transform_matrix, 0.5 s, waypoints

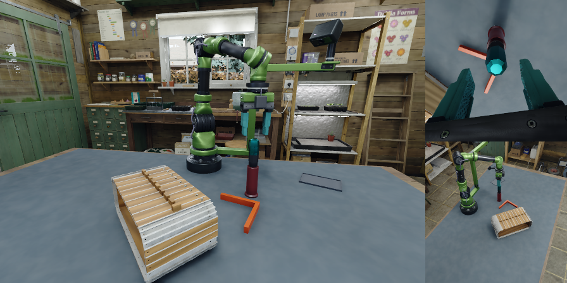R 223 222 232, 0 0 -100, -29 96 0, 60. Camera 864 198 366, -95 -17 -26, -18 98 0
matrix: -0.958 -0.286 0.002 0.223 -0.286 0.958 0.000 0.222 -0.002 -0.001 -1.000 0.232; gripper: 0.060

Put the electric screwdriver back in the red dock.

done
